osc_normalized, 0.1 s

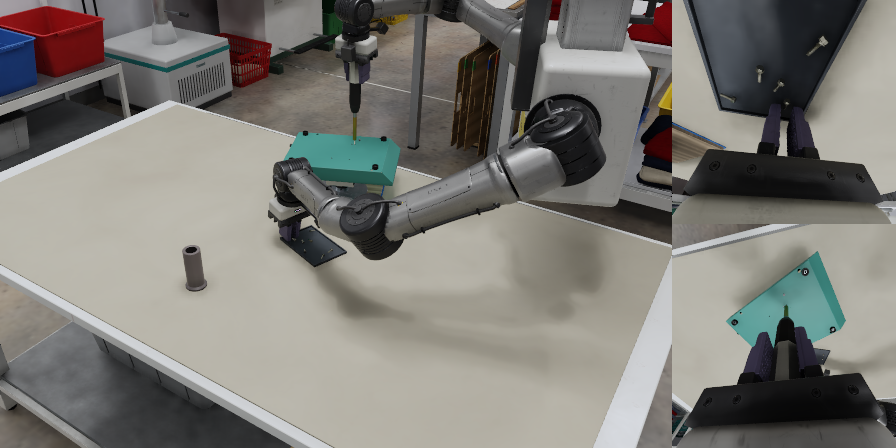R 491 -313 320, -4 -10 -99, -92 38 0, 28. L 608 -8 20, 12 -11 -99, 64 77 0, 12. Base. Camera 228 1299 899, 17 -83 -53, -98 -19 -1

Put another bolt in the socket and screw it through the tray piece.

[-0.001, 0.000, -0.005, 0.000, 0.000, 0.000, 1.00, 0.002, 0.001, -0.002, 0.000, 0.000, 0.000, 0.86, 0.000, 0.000, 0.000]
